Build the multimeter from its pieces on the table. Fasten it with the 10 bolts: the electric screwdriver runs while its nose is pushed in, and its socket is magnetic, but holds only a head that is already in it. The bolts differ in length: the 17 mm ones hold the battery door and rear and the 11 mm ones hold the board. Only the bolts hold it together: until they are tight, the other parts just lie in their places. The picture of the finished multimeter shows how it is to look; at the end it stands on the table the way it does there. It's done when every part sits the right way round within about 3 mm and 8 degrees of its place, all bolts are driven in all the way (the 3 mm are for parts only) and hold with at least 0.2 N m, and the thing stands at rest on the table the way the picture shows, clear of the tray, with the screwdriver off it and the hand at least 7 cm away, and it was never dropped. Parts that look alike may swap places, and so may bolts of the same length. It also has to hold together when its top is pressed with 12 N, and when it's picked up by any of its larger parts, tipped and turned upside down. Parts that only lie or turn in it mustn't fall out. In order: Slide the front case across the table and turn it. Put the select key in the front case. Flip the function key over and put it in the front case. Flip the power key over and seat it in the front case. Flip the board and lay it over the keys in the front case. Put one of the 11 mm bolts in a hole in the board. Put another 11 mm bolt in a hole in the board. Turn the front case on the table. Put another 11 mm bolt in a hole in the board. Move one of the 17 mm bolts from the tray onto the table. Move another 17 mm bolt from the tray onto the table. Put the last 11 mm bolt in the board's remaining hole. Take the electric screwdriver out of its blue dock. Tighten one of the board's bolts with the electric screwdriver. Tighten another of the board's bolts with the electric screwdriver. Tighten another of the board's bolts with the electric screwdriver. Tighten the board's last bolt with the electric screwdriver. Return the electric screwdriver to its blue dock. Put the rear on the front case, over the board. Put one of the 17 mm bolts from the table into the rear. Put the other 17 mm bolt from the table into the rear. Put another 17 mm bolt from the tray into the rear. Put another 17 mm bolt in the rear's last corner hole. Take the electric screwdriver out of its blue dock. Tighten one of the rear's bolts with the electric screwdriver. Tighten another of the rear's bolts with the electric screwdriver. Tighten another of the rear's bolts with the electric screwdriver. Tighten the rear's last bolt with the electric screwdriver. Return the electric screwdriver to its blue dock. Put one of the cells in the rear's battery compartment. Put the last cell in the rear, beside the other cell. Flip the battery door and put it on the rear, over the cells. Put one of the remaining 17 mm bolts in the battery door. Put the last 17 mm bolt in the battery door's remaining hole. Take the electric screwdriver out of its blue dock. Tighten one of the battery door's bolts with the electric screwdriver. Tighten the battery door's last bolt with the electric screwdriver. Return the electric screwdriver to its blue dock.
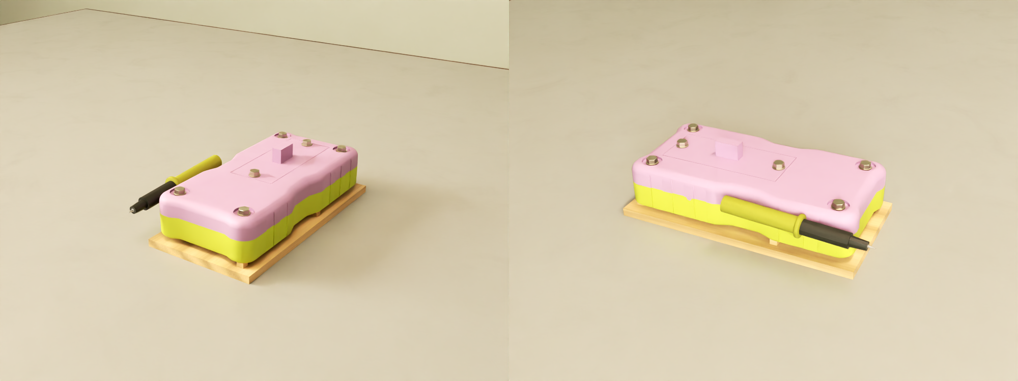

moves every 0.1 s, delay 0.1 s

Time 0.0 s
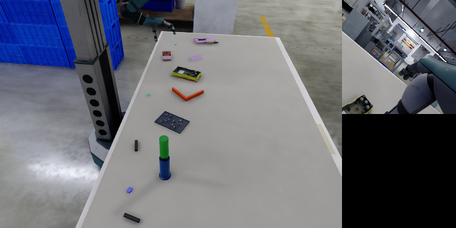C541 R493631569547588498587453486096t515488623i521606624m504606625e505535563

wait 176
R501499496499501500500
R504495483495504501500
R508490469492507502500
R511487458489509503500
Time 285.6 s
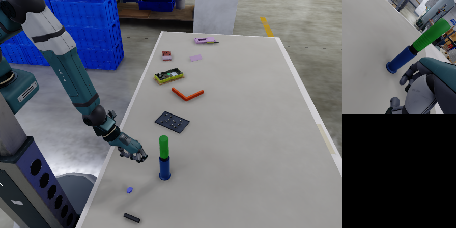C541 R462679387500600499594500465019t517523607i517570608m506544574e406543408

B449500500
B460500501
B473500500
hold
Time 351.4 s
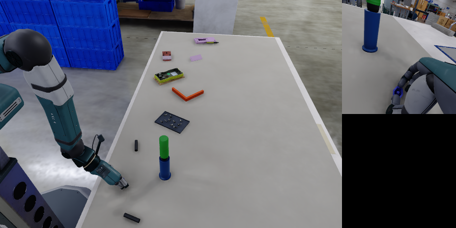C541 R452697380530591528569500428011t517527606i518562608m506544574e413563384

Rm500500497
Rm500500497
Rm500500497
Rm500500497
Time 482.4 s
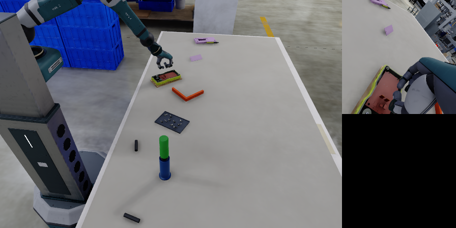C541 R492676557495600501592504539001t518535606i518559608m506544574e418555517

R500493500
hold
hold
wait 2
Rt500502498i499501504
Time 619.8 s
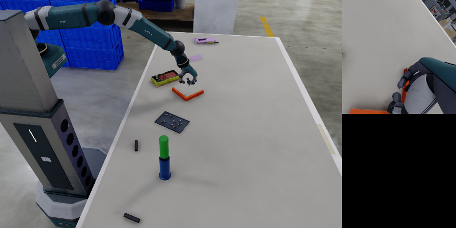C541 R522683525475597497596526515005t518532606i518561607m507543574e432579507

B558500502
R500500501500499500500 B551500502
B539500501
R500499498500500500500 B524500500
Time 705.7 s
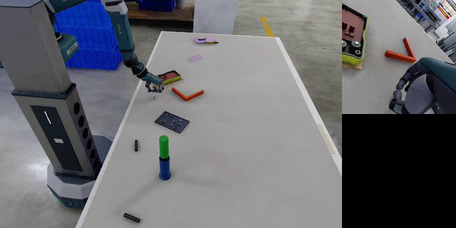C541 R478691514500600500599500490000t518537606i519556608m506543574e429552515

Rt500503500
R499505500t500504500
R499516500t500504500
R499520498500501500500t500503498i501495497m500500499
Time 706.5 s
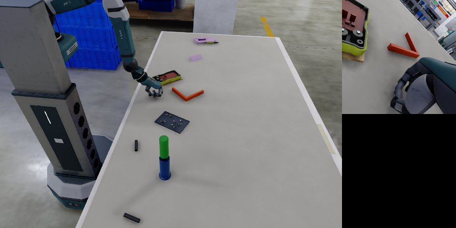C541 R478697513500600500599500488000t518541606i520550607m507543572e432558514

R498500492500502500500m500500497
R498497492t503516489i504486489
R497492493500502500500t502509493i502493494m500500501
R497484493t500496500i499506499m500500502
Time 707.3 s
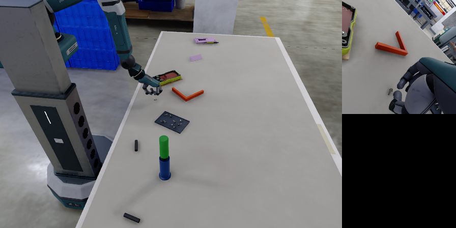C541 R476688506500600499599500484002t517535606i518560607m507543570e428550510

Rt500499500m500500502
Rm499500502
hold
Rm500500501
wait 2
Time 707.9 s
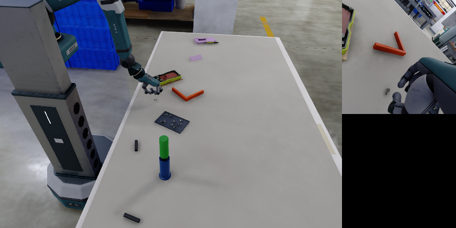C541 R476688506500600499599500484005t517533606i518562608m506543574e427549510

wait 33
R500499500
R500488500
R500474502500499500500
R502471515499496500500
R506477531499491500500
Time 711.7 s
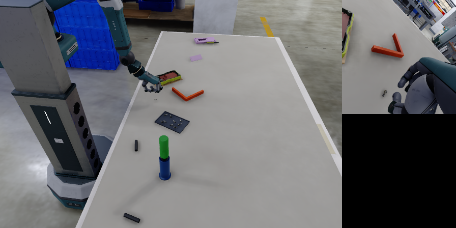C541 R476683506500600499599500485005t517533606i518562608m506543574e425545511

R509488544499488501500
R509495550499487500500t500499500
R508499552498486500500
R508500553498486500500
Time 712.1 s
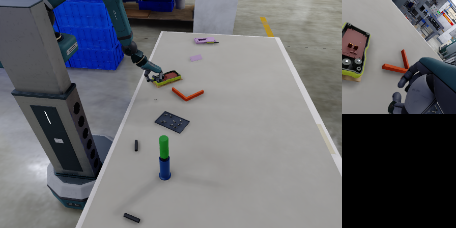C541 R479676521500600497600500500005t517533606i518562608m506543574e423540520

R509500554499486500500
R509500554499487499500
R509500554499487499500
R508500553499487499500
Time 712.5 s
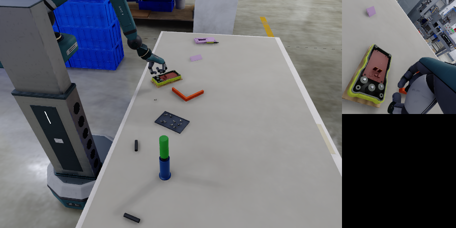C541 R483676542502600494598500520006t517532606i518562608m506543574e423541532

R508499553498487499500
R508500553498488499500
R508500554499488499500
R508500554499488499500
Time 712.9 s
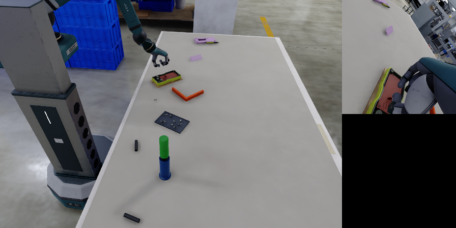C541 R487676563504600492593500538006t517532606i518562608m506543574e423544543

R507499554499489499500
R507499553499489499500
R508499553499490499500
R507499552499490499500i500501500
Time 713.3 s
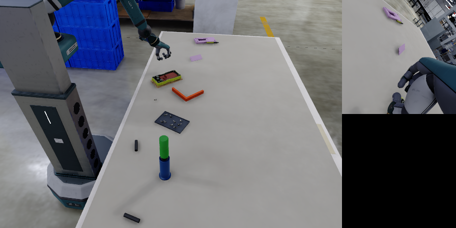C541 R491676585506599491585500552006t517532606i518562608m506543574e422549553

R507499553499490499500
R507499553499490499500
R507500552499491499500
R508500552499491498500
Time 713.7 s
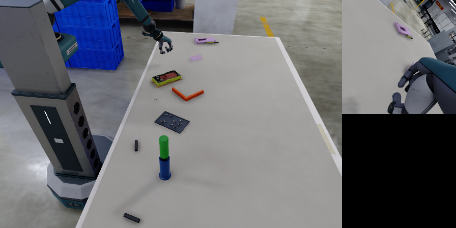C541 R495676606508599489577500564006t517532606i518563608m506543574e421556562

R508501550499492498500
R507501546499493498500
R504501531500495499500
hold
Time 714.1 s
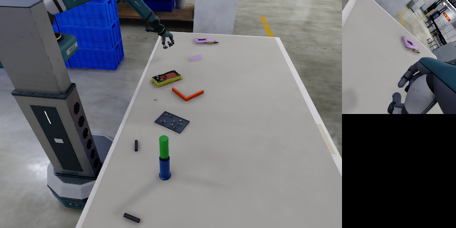C541 R498676626511599489568501573006t517532606i518563608m506543574e420566570

R500499502
hold
hold
B499500500
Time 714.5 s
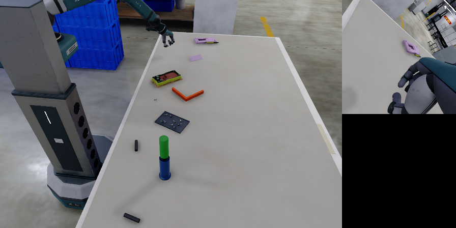C541 R499676629512599489567500574006t517532606i518563608m506543574e420568571

B495500500
B487500500
B477500500
B468500500
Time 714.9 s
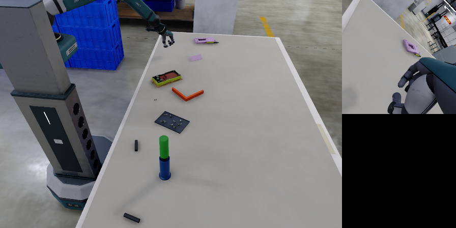C541 R498677628512599489567500574006t517532606i518563608m506543574e420568569

B460500499
B453500499
R500500499 B447500500
B441500500
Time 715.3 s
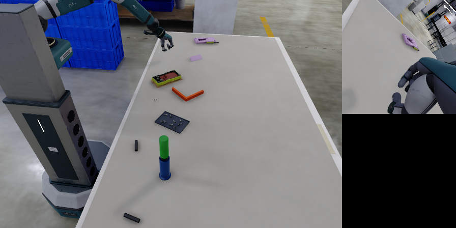C541 R496676612512599489567500574006t517532606i518563608m506543574e418568554

B436500500
B431500499
B428500500
B427500500
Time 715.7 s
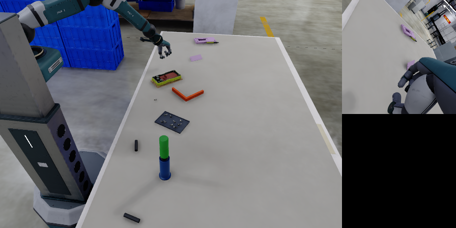C541 R493676586512599489567500574006t517532606i518563608m506543574e414568528

B426500500
B427500499
B428500499
B430500500
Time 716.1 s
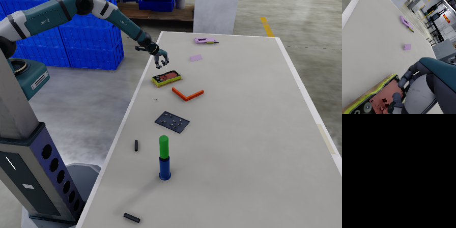C541 R489676559512599489567500574006t517532606i518563608m506543574e409568497

R500500501 B434500500
B439500500
B445500499
B451500500
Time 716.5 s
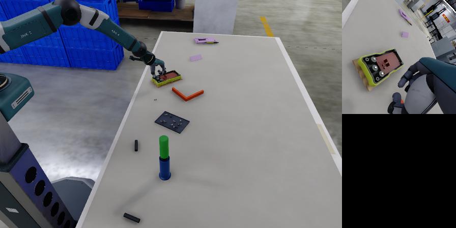C541 R484676528512599489567500574006t517532606i518563608m506543574e405568470

B458500500
B466500500
B474500500
B483500500
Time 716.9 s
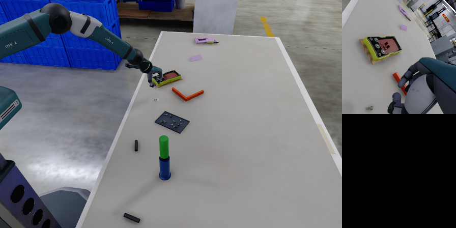C541 R481676510512599489567500574006t517532606i518563608m506543574e403568452

B492500500
hold
hold
hold
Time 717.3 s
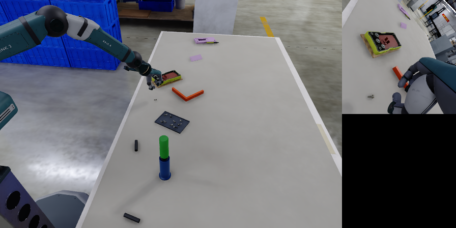C541 R481676505512599489567500574006t517532606i518563608m506543574e402568448

hold
hold
hold
hold
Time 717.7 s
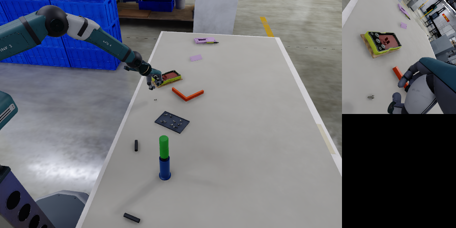C541 R481676506512599489567500574006t517532606i518563608m506543574e402568448

hold
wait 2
R500503500
R499513499
R498523499
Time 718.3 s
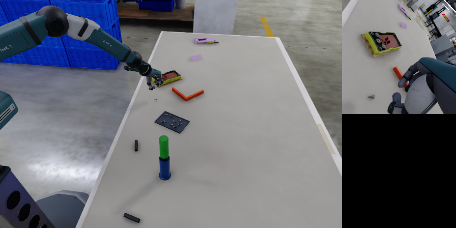C541 R481677506512599489567500574006t517532606i518563608m506543574e402568448

R497527499
R497524499
R498513499
hold
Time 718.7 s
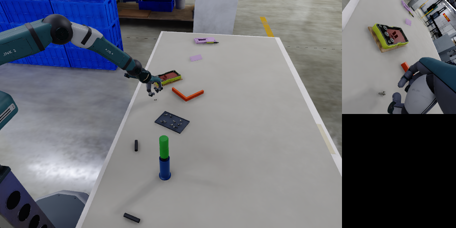C541 R480687505512599489567500574006t517532606i518563608m506543574e403575449

R500500500
hold
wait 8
R500504500499496497500
R499509501497492494500
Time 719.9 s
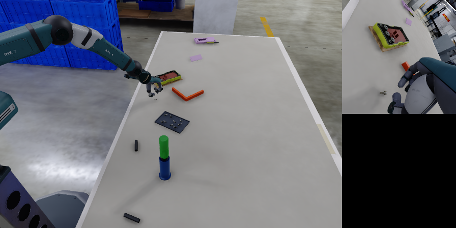C541 R480688505512599489567500574006t517532606i518563608m506543574e403576449

R498513502496489491500
R498514502495487489500
R498517502496489490500
R499518502497492494500
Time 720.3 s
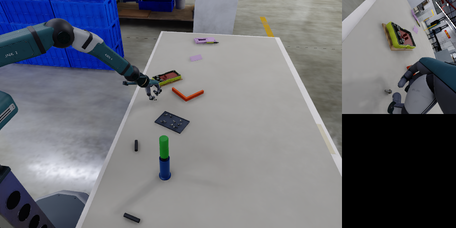C541 R480693506527595486554497584006t517532606i518563608m506543574e403579450

R500513501498496497500
hold
hold
hold
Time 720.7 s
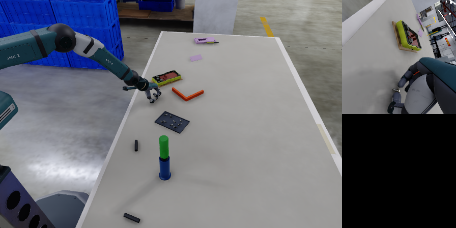C541 R480697506532594486549497587006t517532606i518563608m506543574e403584450

hold
R500501500
R500502500
R500503500
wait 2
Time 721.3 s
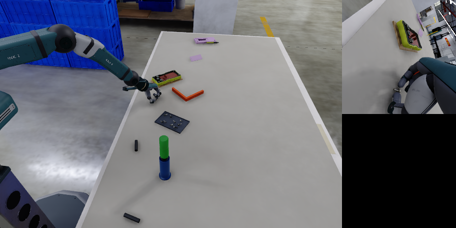C541 R480698506532594486549497587006t517532606i518563608m506543574e403584450

R499501500
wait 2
R500501500t501500501i500499501
Rt500504501i500495501
hold
Rt500504500i500495500
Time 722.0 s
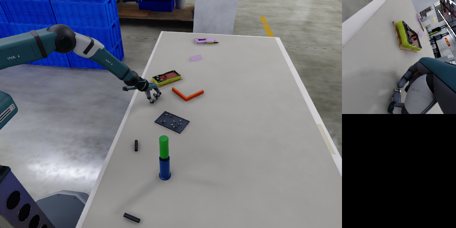C541 R480698506532594486549496587003t517534607i518560608m506543574e403584451

Ri501494500
hold
Rt501496500i501495500
Rt500498499i500499499
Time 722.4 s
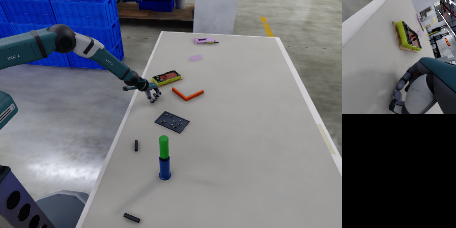C541 R480698506532594486549496587000t517536607i519555608m506543574e403584451

Rt500501498i500498498m500500499
Rt500505498i500496498m500500497
Rt501506498i501495498
Rm500500497
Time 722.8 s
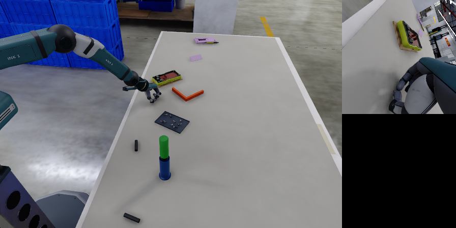C541 R480698506532594486549497587000t517535606i519554607m507543572e403584451

Rm500500497
Ri501495498m500500497
Rm500500497
Rm500500497
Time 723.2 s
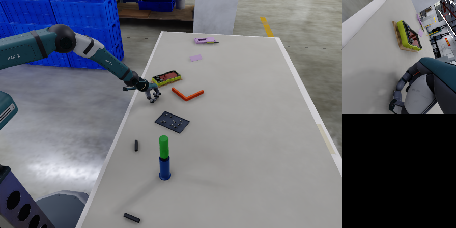C541 R480698506532594486549497587000t518535606i519554607m507543568e403584450

Rm500500497
Rm500500497
hold
Rm500501498
hold
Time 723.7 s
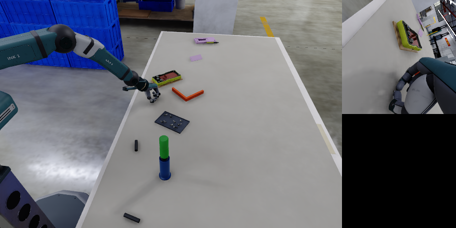C541 R480698506532594486549497587000t518535606i519554608m507544563e403584450

Rm500501499
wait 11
R500500499
R500496499
R500491500i501495497
R500486500
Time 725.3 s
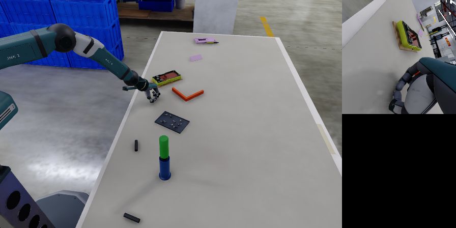C541 R480697506532594486549497587000t518535606i519554608m507545563e403584450

R500486500
hold
hold
R500500500
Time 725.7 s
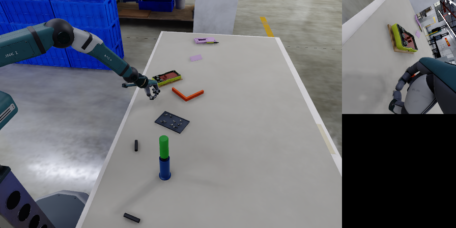C541 R480693506532594486549497587000t518535606i520554608m507545563e403579450

hold
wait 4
R500500499501501501500i500496498
R499499496502505504500t501504498
R499499493502509508500i500497498
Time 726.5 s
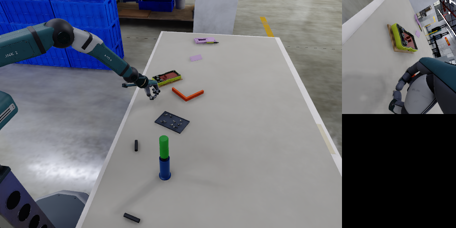C541 R480693506530594486551497586000t518535606i519554608m507545563e403579450

R498499491503512511500t500503498m500500501
R497500490503513512500t500502499
R497499488503514512500m500500502
R498499488503515512500
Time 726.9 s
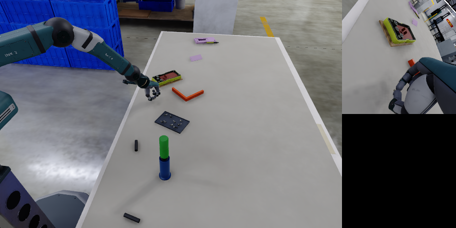C541 R478693502513598486565502576000t518536605i519554608m507545564e404578449

R498499488503515512500m500500502
R498499489503515511500
R498499489503516511500t499501500
R498499489502516511500
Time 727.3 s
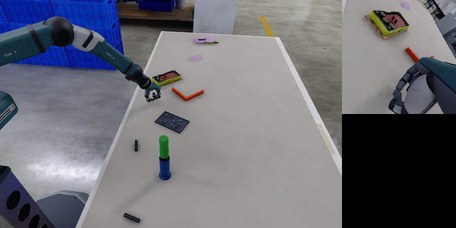C541 R476692497494599490579511561000t518536605i519554608m507545566e405577447

R498500488501516511500m500499501
R497500488501516511500
R497501488501516510500
R497500489501516509500
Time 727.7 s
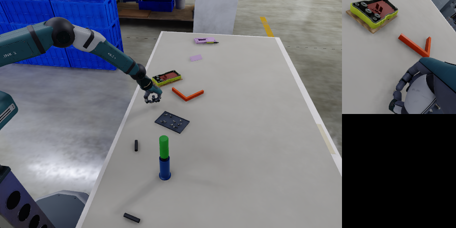C541 R475692493479598495587521544000t518536606i519554608m507544566e406576445

R497500488501516509500
R497500488500517510500
R497500488500517510500
R497500488500517509500
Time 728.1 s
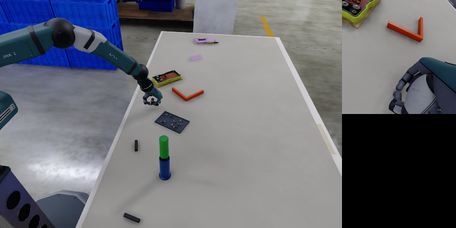C541 R472692488464593505592535520000t518536606i519554608m507544566e407576443

R497500488499517509500
R497500488499517509500
R496501488499517508500
R496500488499517508500
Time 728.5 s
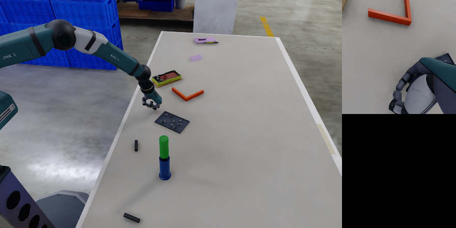C541 R471692484455588514589546497000t518536606i519554608m507544566e408577441

R496500488498517508500
R496500488498517508500
R496500488497517508500
R496500488497517508500
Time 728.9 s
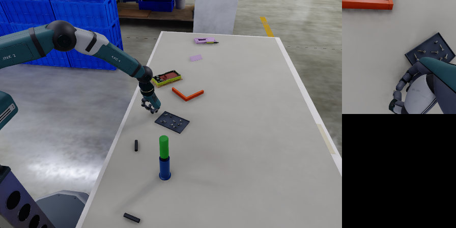C541 R469692479450583524579555474000t518536606i519554608m507544566e409577439

R495500488497517507500
R495500488496518507500
R495500488496518507500t500501500
R495500488496517507500
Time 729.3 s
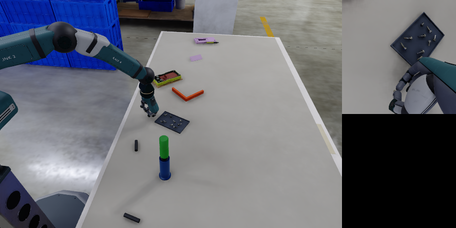C541 R467692475449579534564561453000t518536606i519554608m507544566e410577437

R496500489495517506500
R496499489495517506500
R495500489494517506500
R494500489494517507500
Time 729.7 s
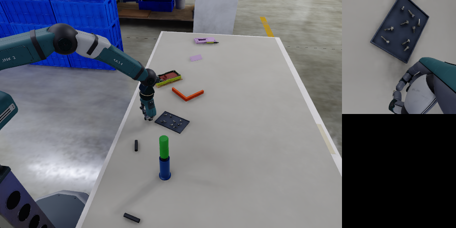C541 R465692470451577541544563436000t518535606i519553608m507544566e411578436

R494500489493517506500
R494500489493517506500
R494499489493517506500
R494499489492516506500
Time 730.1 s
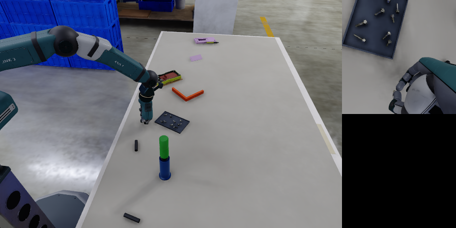C541 R463692466455577546523560423000t518535606i519553608m507544566e412579434

R495500489492516505500
R494500489492516505500
R494500489491516505500
R494500490491516505500
